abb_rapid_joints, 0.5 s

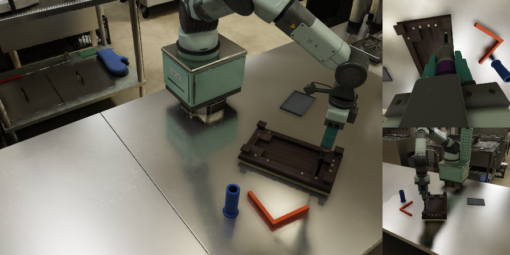R joints 17 54 40 81 -38 59 1, 570 30 204, 1 0 -100, 49 -87 1, 33. Camera 972 -709 882, -63 42 -65, 56 83 0
MoveAbsJ [17.1,54.2,40.0,80.8,-38.0,58.7,1.3], vmax, fine, tool0;
g_MoveTo 32.8;

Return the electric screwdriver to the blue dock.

MoveAbsJ [17.2,53.8,40.3,80.0,-37.4,59.7,0.8], vmax, fine, tool0;
g_MoveTo 23.1;
